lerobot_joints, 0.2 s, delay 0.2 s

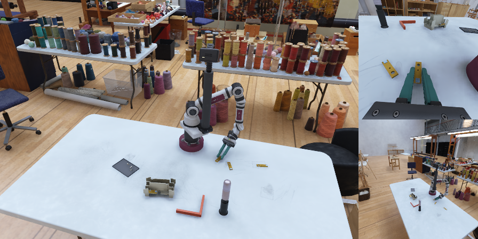R joints -153 58 119 -67 72 -23, -87 219 22, 80 31 -51, 37 -93 0, 18. Camera 774 1251 1174, -40 -73 -55, -88 48 0
{"j1.pos": -153.1, "j2.pos": 57.9, "j3.pos": 119.0, "j4.pos": -66.9, "j5.pos": 72.1, "j6.pos": -22.8, "grip.pos": 23}

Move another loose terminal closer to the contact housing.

{"j1.pos": -153.0, "j2.pos": 58.9, "j3.pos": 118.6, "j4.pos": -67.0, "j5.pos": 71.4, "j6.pos": -22.1, "grip.pos": 13}
